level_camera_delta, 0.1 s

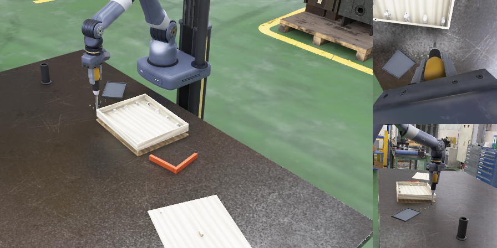R -336 899 1738, 0 100 0, -47 0 -88, 36. Base. Camera 1062, 3 54 84, 100 -5 0

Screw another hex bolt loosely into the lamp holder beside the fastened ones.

R500500500500543500464 B500500500
